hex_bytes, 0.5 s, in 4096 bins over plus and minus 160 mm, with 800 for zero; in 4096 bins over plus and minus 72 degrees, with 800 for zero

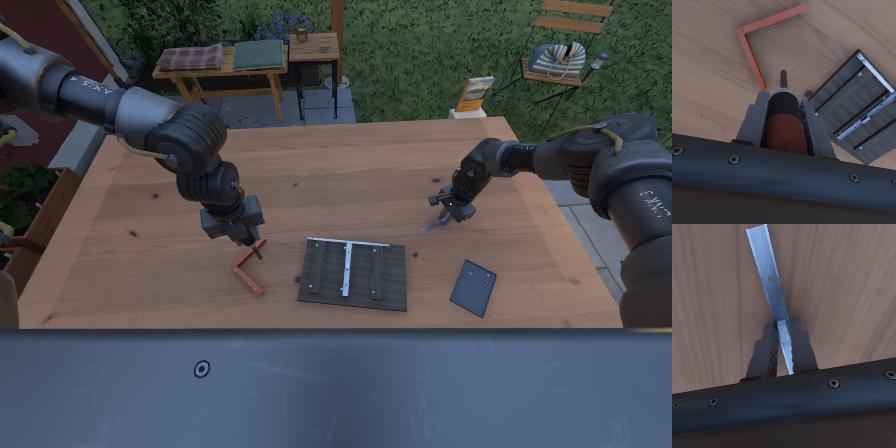R 364 742 446, 1 100 0, -42 1 91, 14. L -208 542 275, 0 100 1, 94 0 34, 31. Base. Head 0 60. Camera 755, 0 87 50, 100 0 0

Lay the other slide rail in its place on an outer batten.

80A8016D17FD806807EC3800800800800800800E7C800800800800800
